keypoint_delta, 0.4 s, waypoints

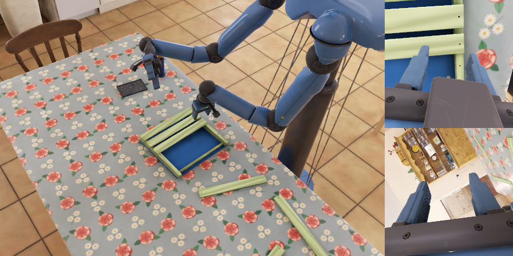R -138 1087 1263, 20 16 -97, 28 94 21, 58. L 74 1305 1285, -8 96 26, 90 -4 44, 58. Base. Camera 1414, 2 74 68, 100 -2 0

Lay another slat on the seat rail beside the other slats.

R500500500 L538504419488501501510504467 B500500500
